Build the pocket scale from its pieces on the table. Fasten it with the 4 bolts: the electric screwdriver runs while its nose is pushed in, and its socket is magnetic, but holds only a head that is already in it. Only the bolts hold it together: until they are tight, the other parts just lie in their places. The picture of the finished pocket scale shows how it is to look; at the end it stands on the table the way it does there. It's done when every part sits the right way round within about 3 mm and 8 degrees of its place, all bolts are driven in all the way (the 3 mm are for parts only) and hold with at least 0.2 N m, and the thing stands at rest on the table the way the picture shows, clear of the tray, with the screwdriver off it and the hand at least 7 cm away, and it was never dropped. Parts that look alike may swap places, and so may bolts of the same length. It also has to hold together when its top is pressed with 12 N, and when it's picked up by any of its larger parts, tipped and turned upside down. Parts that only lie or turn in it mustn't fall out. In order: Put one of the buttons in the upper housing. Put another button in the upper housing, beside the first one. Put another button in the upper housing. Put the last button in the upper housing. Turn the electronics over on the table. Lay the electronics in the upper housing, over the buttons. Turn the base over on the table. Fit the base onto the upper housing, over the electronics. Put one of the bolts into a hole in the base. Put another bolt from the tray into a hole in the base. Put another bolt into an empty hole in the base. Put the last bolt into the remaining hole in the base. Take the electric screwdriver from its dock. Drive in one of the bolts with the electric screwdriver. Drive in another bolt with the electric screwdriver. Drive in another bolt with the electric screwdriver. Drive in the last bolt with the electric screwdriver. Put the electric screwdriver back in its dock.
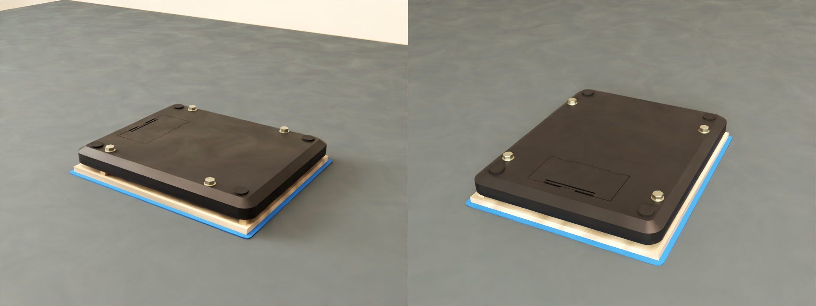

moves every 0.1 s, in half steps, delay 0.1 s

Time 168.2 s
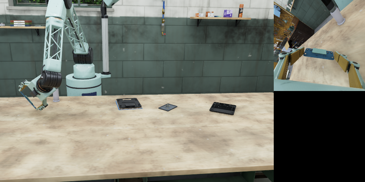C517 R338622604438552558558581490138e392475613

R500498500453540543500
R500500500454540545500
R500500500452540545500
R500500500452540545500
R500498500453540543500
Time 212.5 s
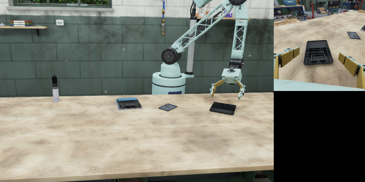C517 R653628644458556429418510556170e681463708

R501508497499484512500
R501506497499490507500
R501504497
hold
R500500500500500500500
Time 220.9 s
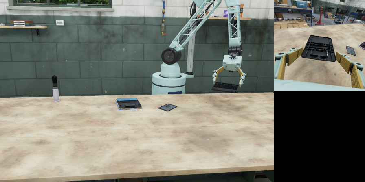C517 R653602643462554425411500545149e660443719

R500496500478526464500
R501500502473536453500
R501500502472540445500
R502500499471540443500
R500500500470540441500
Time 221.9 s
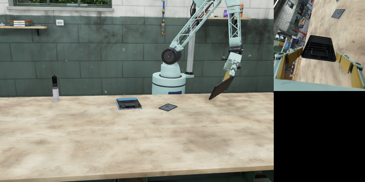C517 R654602643461553425503582557149e660442720

R500500500470540441500
R500500500470542441500
R501498502470542441500
R501498502470542441500
R500500500470542441500
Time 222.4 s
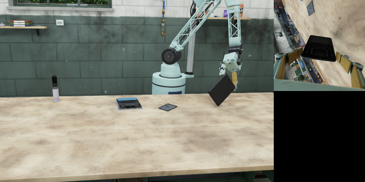C517 R654601644462553424566573518149e659442720

R499500498471542443500
R500500500471542443500
R500500500470542441500
R500500500473536448500
R498500501479528459500
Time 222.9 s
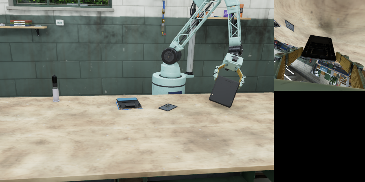C517 R654602643462553425592523469149e659442720

R497498493488518475500
R492496484498508490500
R486498469505504496500
R480498457506502493500
R473500448506502493500
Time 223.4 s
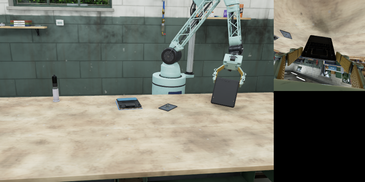C517 R651601638462556427590505457149e656441717

R471498447506500493500
R472500445506500493500
R473500447504500494500
R475504452502500495500
R479508461502500495500
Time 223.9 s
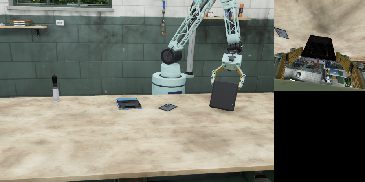C517 R644602623464563431589502455149e644438707

R485518474
R492528488501500497500
R503530507505500496500
R510524522511500495500
R515520533516498492500
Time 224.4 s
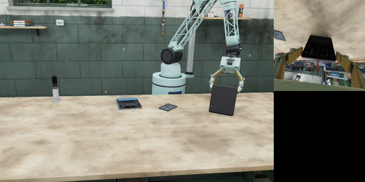C517 R642608620466566433589500455149e642440701

R517524536524498489500
R518526538525500488500
R516526534525500488500
R516528534525500488500
R515530533525500488500
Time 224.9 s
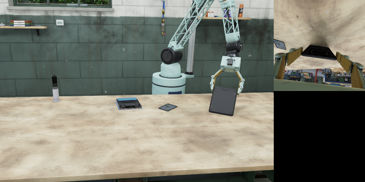C517 R646613630472579446589501455149e639436704

R515532533525500488500
R515534531525500488500
R514536529524500486500
R512536525524500486500
R511536524525500488500
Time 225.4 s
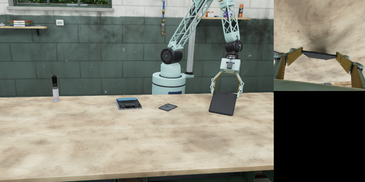C517 R651623638481591463589501455149e636436701

R510538522525500488500
R509540518524500489500
R508538516523500487500
R508532512521500488500
R505528506517500490500
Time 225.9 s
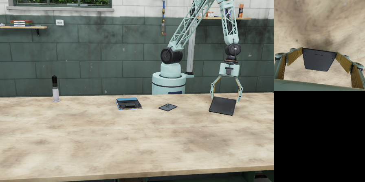C517 R653632644490598482590501456149e634439693

R504526505516500492500
R504526503516500492500
R501524502515500491500
R501522502514500491500
R503516501510500493500
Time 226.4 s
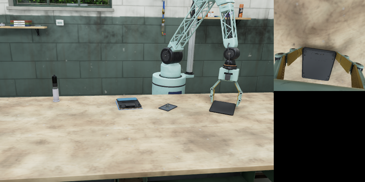C517 R654639645497600495590501456149e633444683

R503512501509500496500
R503506501
hold
hold
hold
